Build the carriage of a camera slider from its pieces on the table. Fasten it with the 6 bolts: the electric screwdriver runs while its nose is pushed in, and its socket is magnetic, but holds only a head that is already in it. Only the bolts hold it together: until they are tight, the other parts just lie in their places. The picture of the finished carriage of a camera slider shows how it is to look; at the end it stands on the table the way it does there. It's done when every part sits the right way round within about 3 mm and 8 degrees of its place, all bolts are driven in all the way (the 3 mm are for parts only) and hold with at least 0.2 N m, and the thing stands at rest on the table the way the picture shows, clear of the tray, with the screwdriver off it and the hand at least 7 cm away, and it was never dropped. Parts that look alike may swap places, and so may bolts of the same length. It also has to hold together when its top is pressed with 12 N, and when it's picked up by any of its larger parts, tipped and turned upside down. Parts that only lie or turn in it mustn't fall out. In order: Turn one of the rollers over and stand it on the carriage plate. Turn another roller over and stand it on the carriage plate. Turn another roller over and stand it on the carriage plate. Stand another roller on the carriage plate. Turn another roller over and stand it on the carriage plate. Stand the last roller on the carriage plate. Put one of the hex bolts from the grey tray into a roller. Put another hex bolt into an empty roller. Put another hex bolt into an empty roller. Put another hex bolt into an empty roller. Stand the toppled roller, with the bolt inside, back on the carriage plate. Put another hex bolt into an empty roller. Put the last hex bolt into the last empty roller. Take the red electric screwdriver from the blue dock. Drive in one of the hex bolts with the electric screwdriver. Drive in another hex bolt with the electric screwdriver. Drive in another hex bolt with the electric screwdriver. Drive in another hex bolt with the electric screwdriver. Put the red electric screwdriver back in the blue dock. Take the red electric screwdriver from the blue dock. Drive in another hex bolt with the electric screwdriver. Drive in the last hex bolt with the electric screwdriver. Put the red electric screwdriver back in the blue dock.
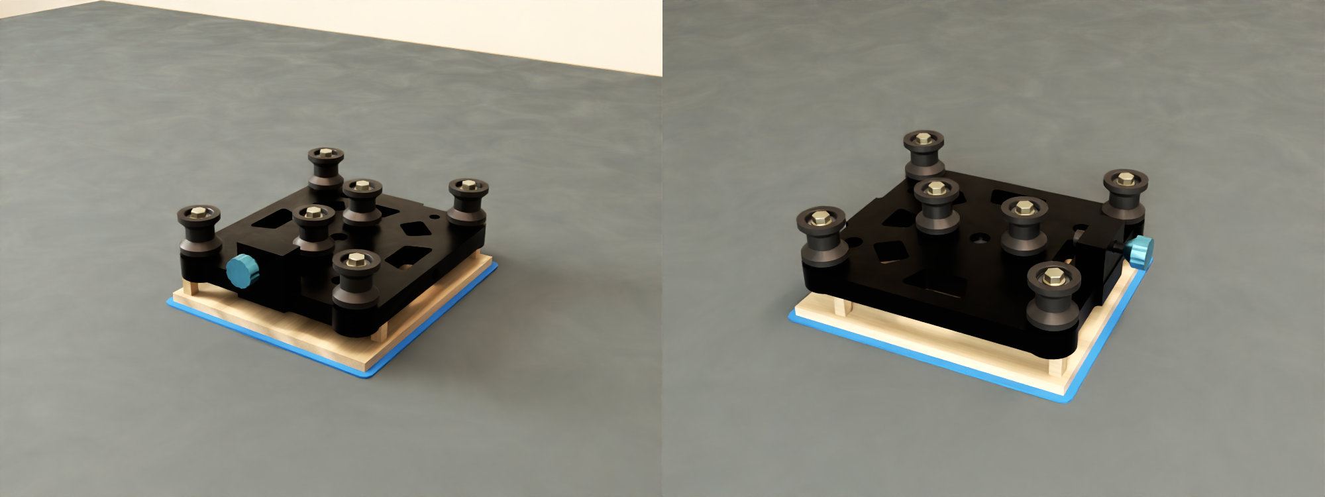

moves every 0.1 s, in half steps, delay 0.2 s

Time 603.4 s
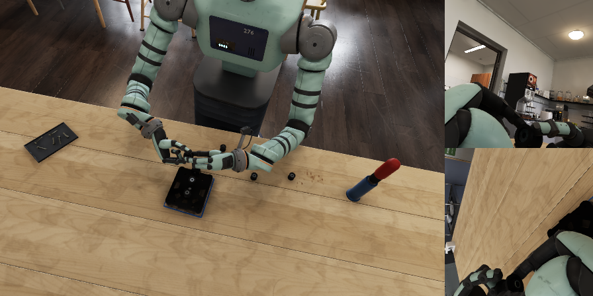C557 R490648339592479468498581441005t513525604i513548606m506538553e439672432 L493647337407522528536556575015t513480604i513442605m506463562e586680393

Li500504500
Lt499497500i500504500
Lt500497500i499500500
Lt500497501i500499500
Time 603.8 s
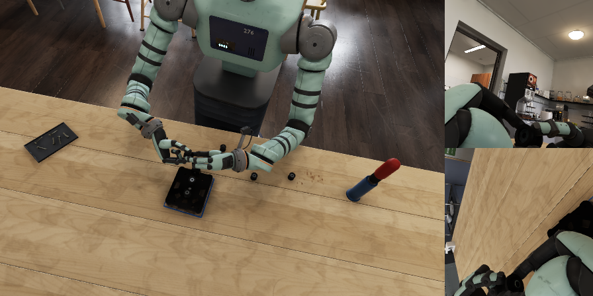C557 R490648339592479468498581441005t513525604i513548606m506538553e439672432 L493647337407522528536556575009t513477604i513447605m506463562e586680393

Lt500497501
Lt500496500
Lt500496500
Lt500495499i500506499
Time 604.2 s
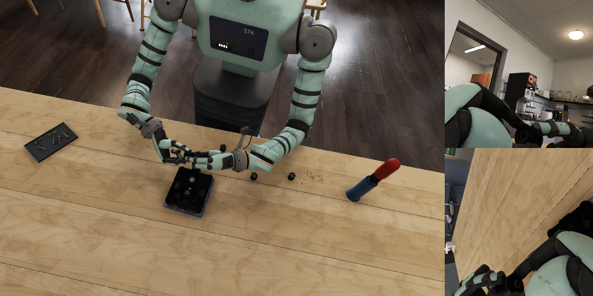C557 R490648339592479468498581441005t513525604i513548606m506538553e439672432 L493647337407522528536556575007t513474605i513446606m506463562e586680393

Lt500492497i501510497m500500497
hold
Rt501507498i501493497 Lt501491497i502510497
Rt500503499i500497499 Li501509498m500500497
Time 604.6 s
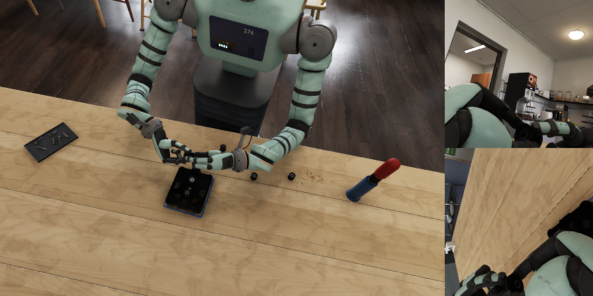C557 R490648339592479468498581441005t513525604i513548606m506538553e439672432 L493647337407522528536556575004t513472605i513448605m506463560e586680393

Rt500499500i500501500
Rt500499500i500501500 Lm500500497
Rt500498500i500502500
Rt500498500i499502500 Lm500500498
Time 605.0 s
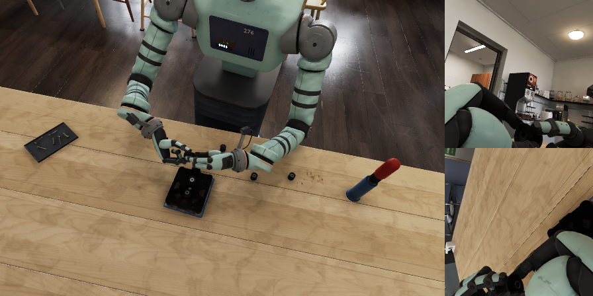C557 R490648339592479468498581441007t513524604i513550606m506538553e439672432 L493647337407522528536556575003t513472604i513449605m506463557e586680393

Rt500496500i499505500m500500501 Lm500500498
Rt500491500i499512500m500500502 Lm500500498
Ri500511500m500499506 Lm500500498
Rt500496500m500499504
Rt500501500m499499506
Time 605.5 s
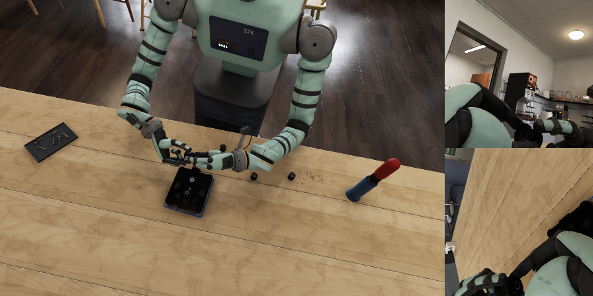C557 R490648339592479468498581441015t513519604i512556606m506538553e439672432 L493647337407522528536556575003t513472604i513449605m506463554e586680393

Rt500501500m499500505
hold
Rm500500502
hold
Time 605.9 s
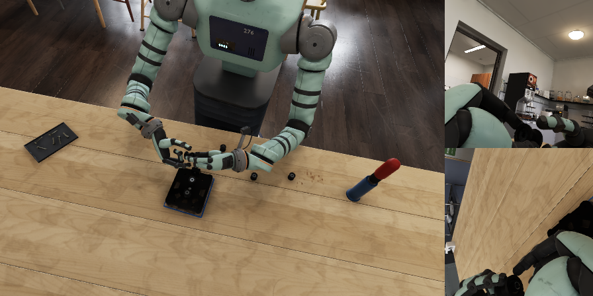C557 R490648339592479468498581441021t513516604i513563606m505536560e439672432 L493647337407522528536556575003t513472604i513449605m506463553e586680393

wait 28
R499498503 L503496501
R497498503 L506496499t501492498
R490500507 L513494499
R481502510 L520492496499500498500
R469504513 L525494492498498496500
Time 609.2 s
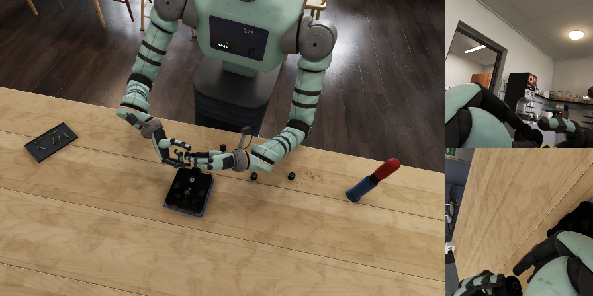C557 R490649339592479468498581441021t513516604i513563606m505536562e439672433 L493647337407522528536556575003t513472604i513449605m506463553e587680393

R457506516 L526498489501496491500
R451506519 L521504489501494482500
R451508519e483500522 L511512489501492476500
R461506515 L503518488501490471500
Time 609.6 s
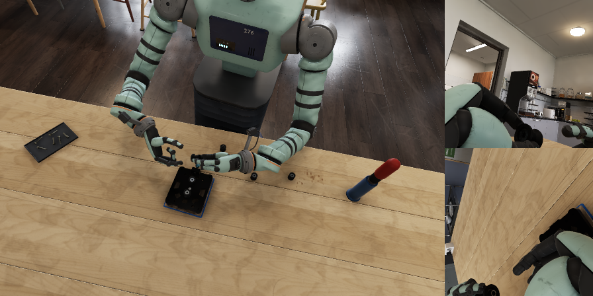C557 R483650341592479468498581441021t513516604i513563606m505536562e435672436 L498647335407526527537555575004t513472604i513449605m506463553e591679391

R476502510 L500520485499490468500
R490500507 L499522483498490466500
L499522483498492466500
L500522485498492464500
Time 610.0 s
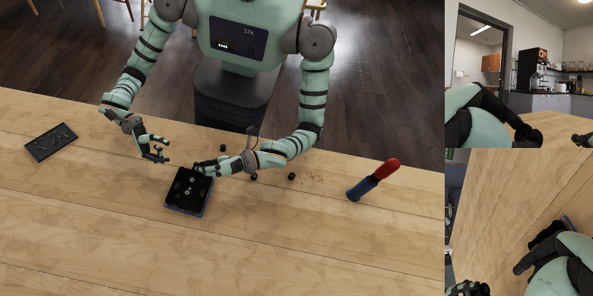C557 R474652344592479468498581441021t513516604i513563606m505536562e432672441 L500652331413545521543546578004t513472604i513449605m506463553e595676386

L498524486498494464500
R501496502 L498522486498494464500e483480470
L498522486496494465500
L496522486496496465500
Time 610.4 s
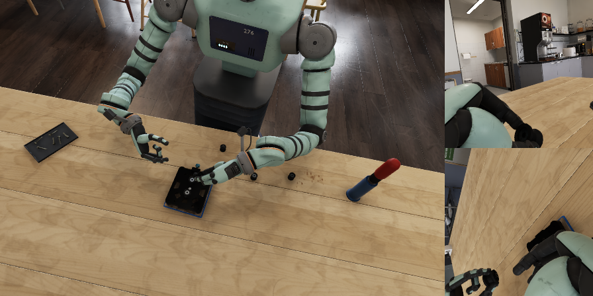C557 R474652344592479468498581441021t513516604i513563606m505536562e431672441 L500657328425564516548536580003t513472604i513449605m506463553e594672380

L496524485495498463500
L497522484495498463500
L497522484493500464500
L496524486493500464500
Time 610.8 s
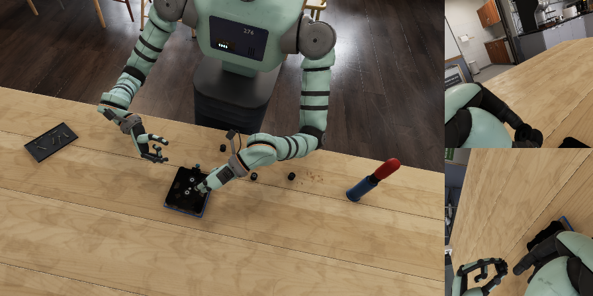C557 R474652344592479468498581441021t513516604i513563606m505536562e431672441 L499665323447584512555523581003t513472604i513449605m506463553e590667374

L496524486493502464500
L496524486493502464500
L496524486491504465500
L497524488491504469500
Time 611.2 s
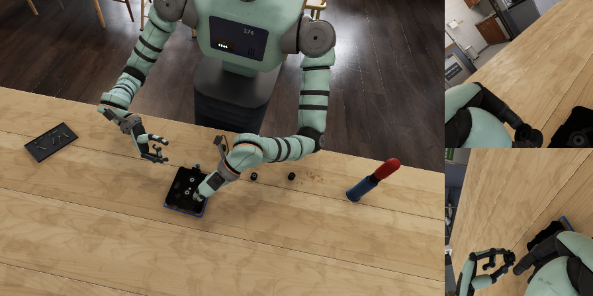C557 R474652344592479468498581441021t513516604i513563606m505536562e431672441 L499671319472596507560511579003t513472604i513449605m506463553e585662367

L496524491494502476500
L498522494496502485500
L501520497499502492500
L503514501
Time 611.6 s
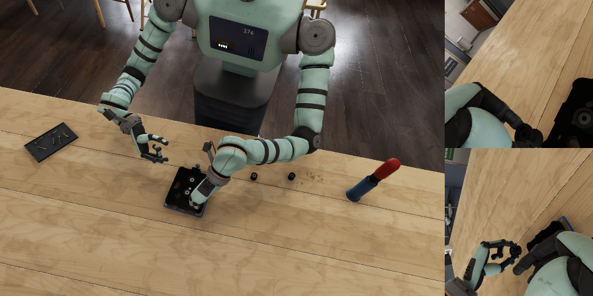C557 R474652344592479468498581441021t513516604i513563606m505536562e431672441 L499677316495600503563501578003t513472604i513449605m506463553e579657364

L501506502
L501500502498500501500
L501498502
hold
